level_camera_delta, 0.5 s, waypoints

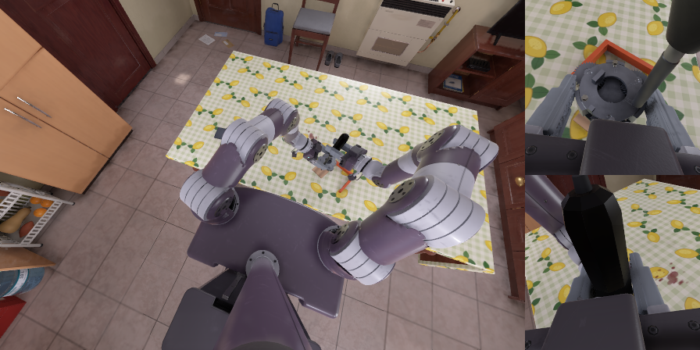R 291 634 388, -63 25 74, 76 2 64, 38. L 314 780 393, 82 50 -28, -33 0 -94, 80. Base. Camera 898, 0 93 37, 100 0 0

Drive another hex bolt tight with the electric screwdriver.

R499506499500500500490 L500500500500500500492 B500500500
